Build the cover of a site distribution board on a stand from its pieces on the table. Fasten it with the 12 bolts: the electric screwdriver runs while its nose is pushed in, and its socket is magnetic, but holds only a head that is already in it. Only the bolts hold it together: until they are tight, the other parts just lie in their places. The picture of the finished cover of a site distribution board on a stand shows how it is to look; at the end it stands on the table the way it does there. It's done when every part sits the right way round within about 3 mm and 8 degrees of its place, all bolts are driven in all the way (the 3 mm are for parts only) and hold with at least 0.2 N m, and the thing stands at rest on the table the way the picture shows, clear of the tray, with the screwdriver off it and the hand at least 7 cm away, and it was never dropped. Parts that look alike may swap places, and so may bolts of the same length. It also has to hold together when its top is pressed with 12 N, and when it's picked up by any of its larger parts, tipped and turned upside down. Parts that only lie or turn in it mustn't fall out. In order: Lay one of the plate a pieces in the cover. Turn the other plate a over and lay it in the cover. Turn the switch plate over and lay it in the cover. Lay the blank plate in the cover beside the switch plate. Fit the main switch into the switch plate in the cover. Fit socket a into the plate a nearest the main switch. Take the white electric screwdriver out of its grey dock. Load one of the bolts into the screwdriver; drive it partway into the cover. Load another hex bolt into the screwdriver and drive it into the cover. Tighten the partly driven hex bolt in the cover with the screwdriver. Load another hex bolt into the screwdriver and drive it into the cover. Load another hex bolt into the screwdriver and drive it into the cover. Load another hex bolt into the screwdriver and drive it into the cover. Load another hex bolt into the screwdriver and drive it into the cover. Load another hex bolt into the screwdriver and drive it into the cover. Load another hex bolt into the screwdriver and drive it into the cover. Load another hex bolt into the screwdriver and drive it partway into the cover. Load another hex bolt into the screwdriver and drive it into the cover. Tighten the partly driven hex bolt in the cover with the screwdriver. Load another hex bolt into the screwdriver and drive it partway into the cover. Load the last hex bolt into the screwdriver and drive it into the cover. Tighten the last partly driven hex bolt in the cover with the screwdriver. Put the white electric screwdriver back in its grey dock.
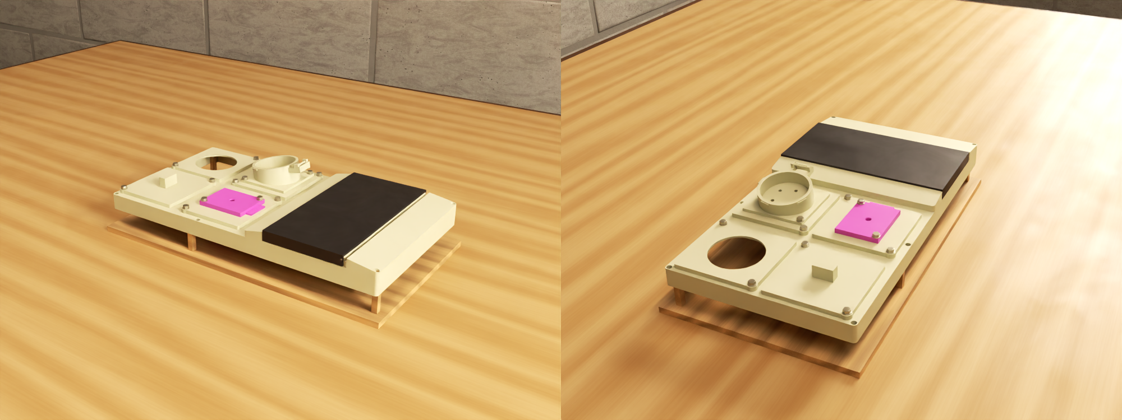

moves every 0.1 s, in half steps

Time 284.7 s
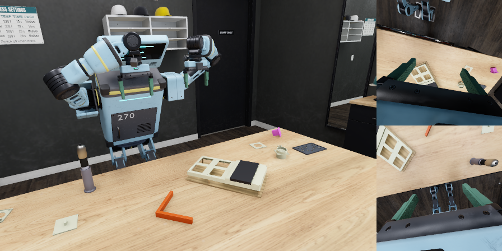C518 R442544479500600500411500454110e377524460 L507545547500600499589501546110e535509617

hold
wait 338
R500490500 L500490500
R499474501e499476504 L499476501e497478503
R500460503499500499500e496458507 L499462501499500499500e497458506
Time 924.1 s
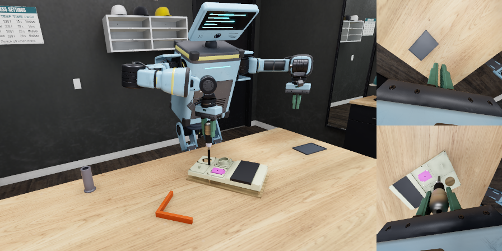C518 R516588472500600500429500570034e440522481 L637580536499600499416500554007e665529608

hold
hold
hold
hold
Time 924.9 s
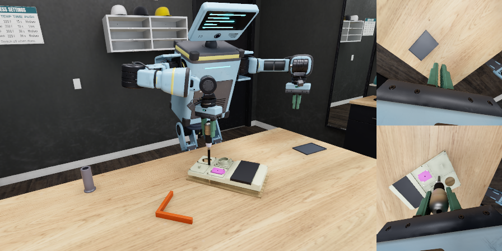C518 R516588472500600500429500570034e440522481 L637580536499600499416500554007e665529608

hold
hold
hold
hold
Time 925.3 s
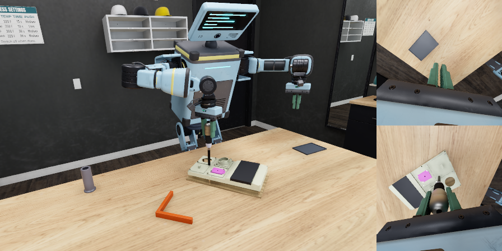C518 R516588472500600500429500570034e440522481 L637580536499600499416500554007e665529608

hold
hold
hold
hold
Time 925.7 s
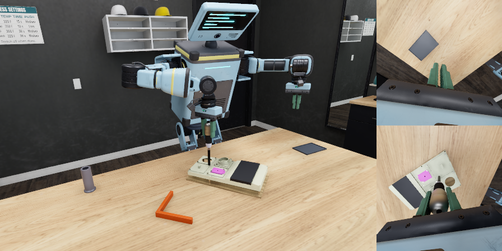C518 R516588472500600500429500570034e440522481 L637580536499600499416500554007e665529608

hold
hold
hold
R500502500
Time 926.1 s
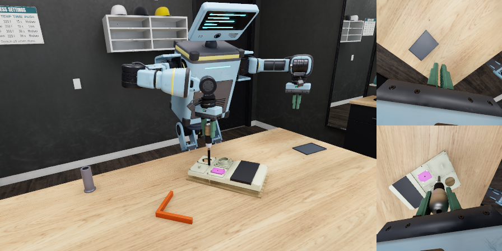C518 R516588472500600500429500570034e440522481 L637580536499600499416500554007e665529608

R501508501
R500510500
R500512500
hold
